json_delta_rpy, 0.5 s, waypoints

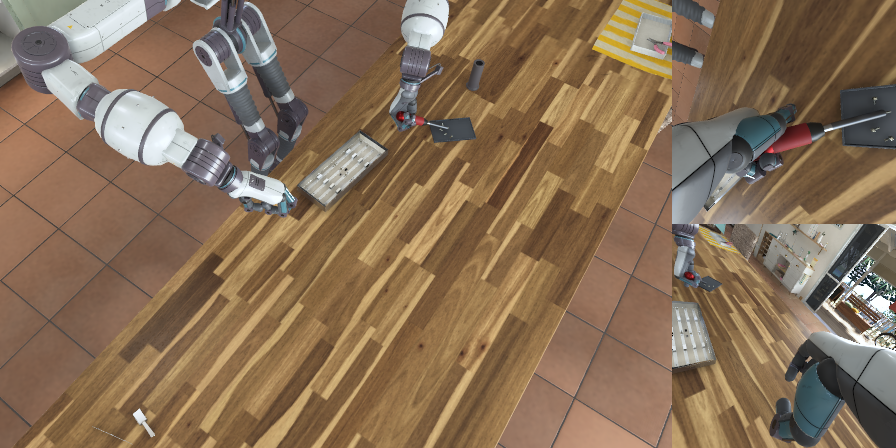R 558 -581 284, 0 0 -100, 86 51 0, 17, tips 25 32 133, 26 85 135, 9 55 93. L 653 10 66, 64 -46 -61, 70 3 71, 0, tips 84 -118 98, 31 -41 84, 7 -41 72. Base. Camera 1125 -1093 1469, -30 42 -86, 82 58 0

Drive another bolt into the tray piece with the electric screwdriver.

{"right": {"position": {"x": 0.0, "y": 0.6, "z": 0.1}, "thumb": {"thumb_x": 0.0, "thumb_y": -0.2, "thumb_z": 0.0}, "index": {"index_x": 0.0, "index_y": 0.1, "index_z": 0.1}, "middle": {"middle_x": 0.0, "middle_y": -0.8, "middle_z": 0.3}}, "left": {"position": {"x": 7.0, "y": 9.1, "z": -1.4}, "rotation": {"roll": -0.4, "pitch": 0.2, "yaw": 0.3}, "thumb": {"thumb_x": -1.0, "thumb_y": 0.4, "thumb_z": 1.0}, "index": {"index_x": 0.3, "index_y": -1.4, "index_z": -4.8}, "middle": {"middle_x": -0.3, "middle_y": -5.9, "middle_z": -2.1}}, "base": {"forward": 0.2, "left": 0.3, "turn_left": 0.0}}
